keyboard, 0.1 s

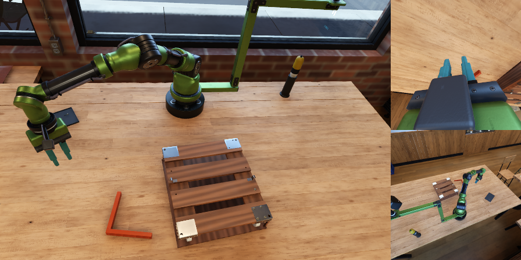R -355 670 459, 9 99 -10, 76 0 65, 28. Camera 778, 6 74 67, 100 -8 0

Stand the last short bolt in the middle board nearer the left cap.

> a11 f1 w10 e6
